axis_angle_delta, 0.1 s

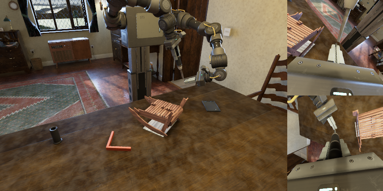R 466 22 404, 5 36 -93, 50 -81 -29, 31. L 488 97 232, -69 -61 -38, -71 66 23, 2. Base. Camera 1287 -552 657, -81 34 -47, 40 92 -2

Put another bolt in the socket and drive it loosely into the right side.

right position: 0.0 0.0 0.1; rotation: 1.00 0.03 0.06 0.2; gripper: 0.0
left position: -0.4 -0.1 0.1; rotation: 0.98 0.19 0.00 1.6; gripper: 0.0
base: 0.0 0.0 0.0
